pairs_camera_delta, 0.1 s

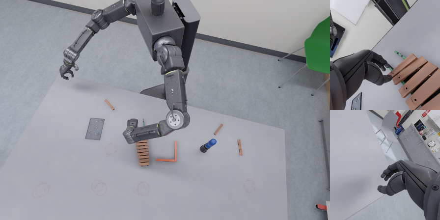R -672 -232 1215, -4 39 92, -91 37 -20, 22, tips 12 22 104, 19 57 106, 5 56 106, -8 33 55, -18 32 50. L -198 108 1131, -17 33 93, -6 94 -34, 19, tips 12 -24 104, 20 -56 105, 5 -55 105, -8 -33 54, -18 -33 50. Base. Camera 1137, 5 -40 -92

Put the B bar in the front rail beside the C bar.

R: position x=+0 y=+0 z=+0 rotation rx=-0.1 ry=+0.0 rz=+0.0 grip=+1 thumb thumb_x=+0 thumb_y=+1 thumb_z=+0 index index_x=+0 index_y=+0 index_z=+0 middle middle_x=+0 middle_y=+0 middle_z=+0 little little_x=+0 little_y=+0 little_z=+0 | L: position x=-3 y=-1 z=-9 rotation rx=-3.8 ry=+7.1 rz=+0.5 grip=+8 thumb thumb_x=+0 thumb_y=+4 thumb_z=+1 index index_x=+0 index_y=-4 index_z=+0 middle middle_x=+0 middle_y=-4 middle_z=+1 ring ring_x=+0 ring_y=-1 ring_z=+1 little little_x=+1 little_y=+0 little_z=+0 | base forward=+0 left=+0 turn_left=+0.0
